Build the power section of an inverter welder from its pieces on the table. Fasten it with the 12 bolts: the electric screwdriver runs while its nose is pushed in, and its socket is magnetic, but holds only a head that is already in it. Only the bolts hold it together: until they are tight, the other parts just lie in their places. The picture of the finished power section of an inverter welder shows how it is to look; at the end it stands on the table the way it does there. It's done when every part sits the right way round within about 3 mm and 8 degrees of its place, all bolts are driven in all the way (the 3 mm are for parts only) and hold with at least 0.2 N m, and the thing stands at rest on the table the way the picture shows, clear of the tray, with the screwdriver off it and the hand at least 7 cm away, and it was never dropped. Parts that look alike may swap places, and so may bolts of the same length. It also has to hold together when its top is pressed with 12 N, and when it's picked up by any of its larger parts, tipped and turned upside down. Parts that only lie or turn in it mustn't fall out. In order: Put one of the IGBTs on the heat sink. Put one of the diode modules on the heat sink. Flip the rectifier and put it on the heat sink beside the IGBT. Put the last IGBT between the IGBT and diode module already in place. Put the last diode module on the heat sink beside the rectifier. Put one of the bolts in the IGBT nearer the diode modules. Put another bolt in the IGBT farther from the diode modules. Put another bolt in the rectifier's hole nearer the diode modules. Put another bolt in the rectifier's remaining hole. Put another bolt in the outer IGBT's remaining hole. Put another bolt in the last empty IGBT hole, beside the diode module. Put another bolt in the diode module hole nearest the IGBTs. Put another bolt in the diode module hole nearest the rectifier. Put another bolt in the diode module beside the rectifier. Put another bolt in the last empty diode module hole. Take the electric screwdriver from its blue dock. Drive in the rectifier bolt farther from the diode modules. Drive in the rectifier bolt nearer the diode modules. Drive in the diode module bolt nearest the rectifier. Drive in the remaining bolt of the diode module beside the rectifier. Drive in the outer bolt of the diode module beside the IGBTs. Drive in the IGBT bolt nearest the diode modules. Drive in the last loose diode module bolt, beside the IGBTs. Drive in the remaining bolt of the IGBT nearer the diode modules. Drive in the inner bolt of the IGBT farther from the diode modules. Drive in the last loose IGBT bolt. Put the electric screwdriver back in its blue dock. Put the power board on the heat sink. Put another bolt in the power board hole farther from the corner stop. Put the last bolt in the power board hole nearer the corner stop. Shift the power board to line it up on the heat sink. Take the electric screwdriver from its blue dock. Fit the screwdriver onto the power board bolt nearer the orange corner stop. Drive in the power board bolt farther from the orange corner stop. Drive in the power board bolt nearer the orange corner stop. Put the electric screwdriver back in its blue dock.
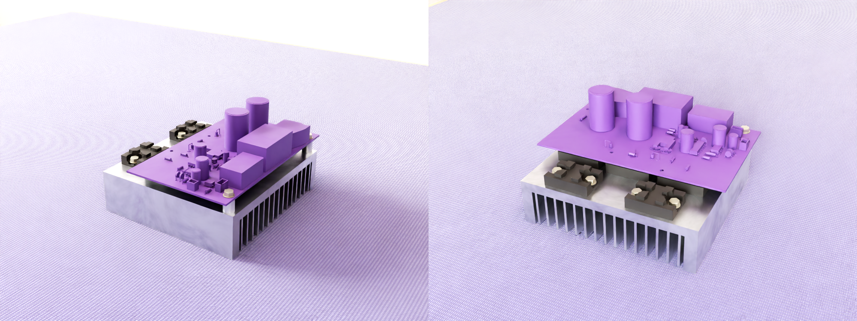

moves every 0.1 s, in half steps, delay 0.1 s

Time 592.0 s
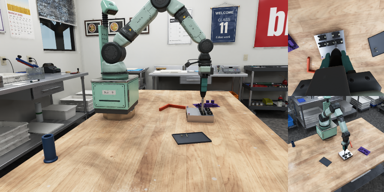C512 R578549505500600500484500401033e522432514

R499506497
R500504496
R500504496
R499504497
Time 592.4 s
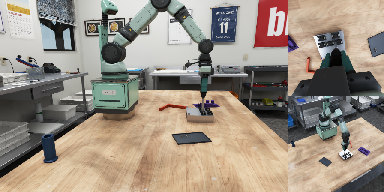C512 R579549505500600500484500401033e522432514

R500504496
R500508496
R499510497
R498512499
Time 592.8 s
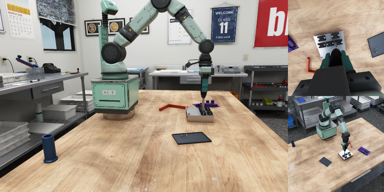C512 R579549504500600501484501401033e522432513

R498512499
hold
hold
hold
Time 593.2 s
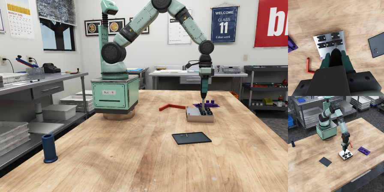C512 R579550504500600501484501401033e523433513

hold
hold
hold
R498506499
